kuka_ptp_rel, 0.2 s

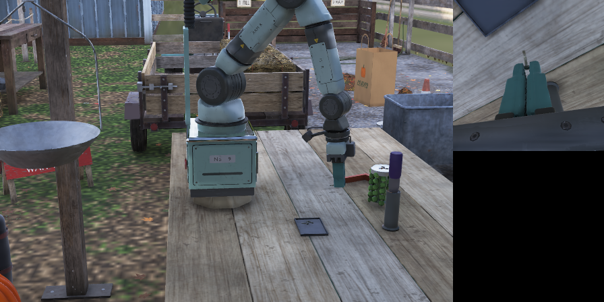R joints 36 35 1 129 1 10 -13, 317 -252 133, 9 -4 -100, 39 92 0, 6. Camera -119 -1804 694, 7 96 -28, 100 -8 0

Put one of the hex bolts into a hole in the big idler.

PTP_REL {A1 -8.42, A2 -2.89, A3 -3.16, A4 2.48, A5 4.97, A6 -6.48, A7 8.04}
GRIP(3.4)
